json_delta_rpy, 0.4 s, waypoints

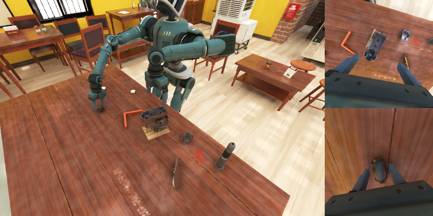R 633 -98 33, 21 11 -97, -94 -26 -23, 55. L 449 339 302, 0 0 -100, -1 100 0, 110. Base. Camera 806 777 766, -48 -53 -70, -74 67 1

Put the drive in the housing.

{"right": {"position": {"x": 1.7, "y": 1.0, "z": -10.1}, "rotation": {"roll": 0.1, "pitch": 0.1, "yaw": 0.0}, "grip": 0.09}, "left": {"position": {"x": 0.0, "y": 0.1, "z": -0.1}}, "base": {"forward": -0.3, "left": 0.3, "turn_left": 0.0}}
